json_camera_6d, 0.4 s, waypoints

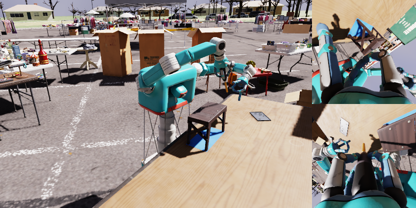R 409 -173 1304, 36 70 62, -91 10 41, 28, tips 0 -21 122, 20 0 123, 0 21 122, -20 0 122. L 552 -82 1491, -59 74 -33, 68 22 -70, 0, tips 0 5 110, 90 0 114, 0 -5 110, -90 0 114. Base. Camera 722, -2 -93 -38
{"right": {"position": [0.409, -0.173, 1.304], "rotation": [-0.224, 0.704, -0.674, -0.907, 0.102, 0.408], "gripper": 0.028, "thumb": [0.000, -0.021, 0.122], "index": [0.020, 0.000, 0.123], "middle": [0.000, 0.021, 0.122], "ring": [-0.020, 0.000, 0.122]}, "left": {"position": [0.552, -0.082, 1.491], "rotation": [0.446, 0.637, 0.629, 0.676, 0.220, -0.703], "gripper": 0.000, "thumb": [0.000, 0.005, 0.110], "index": [0.090, 0.000, 0.114], "middle": [0.000, -0.005, 0.110], "ring": [-0.090, 0.000, 0.114]}, "base": [0.000, 0.000, 0.000]}

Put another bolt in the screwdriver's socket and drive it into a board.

{"right": {"position": [0.370, -0.139, 1.243], "rotation": [-0.474, 0.418, -0.775, -0.876, -0.134, 0.463], "gripper": 0.013, "thumb": [0.001, 0.003, 0.109], "index": [-0.013, -0.001, 0.101], "middle": [0.003, -0.011, 0.101], "ring": [0.010, -0.001, 0.103]}, "left": {"position": [0.602, -0.059, 1.519], "rotation": [0.784, 0.393, 0.481, 0.465, 0.141, -0.874], "gripper": 0.003, "thumb": [0.000, 0.009, 0.111], "index": [0.096, 0.000, 0.109], "middle": [0.000, -0.009, 0.111], "ring": [-0.093, 0.000, 0.111]}, "base": [0.000, 0.000, 0.000]}
